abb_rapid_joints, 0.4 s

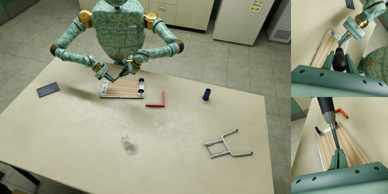R joints 69 43 -74 118 -123 52 -21, 474 -22 852, 20 74 -65, 97 -26 0, 3. L joints 92 40 -72 99 139 -90 8, 500 73 962, -16 -61 -78, -94 -15 31, 34. Torso joints 231. Base. Camera 1477 246 1854, -65 -2 -76, -4 100 1
T_ROB_R: MoveAbsJ [69.1,43.5,-73.7,117.8,-123.2,52.1,-20.6], vmax, fine, tool0;
T_ROB_R: g_MoveTo 2.6;
T_ROB_L: MoveAbsJ [91.6,39.7,-71.8,98.6,138.5,-90.2,7.6], vmax, fine, tool0;
T_ROB_L: g_MoveTo 34.0;
Set_torso [231.2];
Set_base [0.0,0.0,0.0];

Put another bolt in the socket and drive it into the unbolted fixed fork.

T_ROB_R: MoveAbsJ [69.1,43.3,-73.5,117.9,-123.2,51.8,-20.5], vmax, fine, tool0;
T_ROB_R: g_MoveTo 4.3;
T_ROB_L: MoveAbsJ [90.6,39.2,-71.8,98.6,137.8,-89.2,7.1], vmax, fine, tool0;
T_ROB_L: g_MoveTo 24.2;
